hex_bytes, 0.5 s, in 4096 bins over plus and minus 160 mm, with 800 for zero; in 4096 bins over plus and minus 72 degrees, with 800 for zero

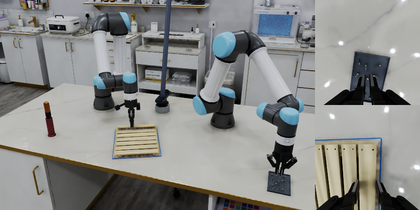R -167 853 1645, 1 99 -14, -7 14 99, 36. L 538 849 1150, -1 100 -1, 98 0 -20, 8. Camera 905, -1 41 91, 100 2 0

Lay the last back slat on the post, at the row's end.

8108368618007FE7F2A5C800800800800800800E47
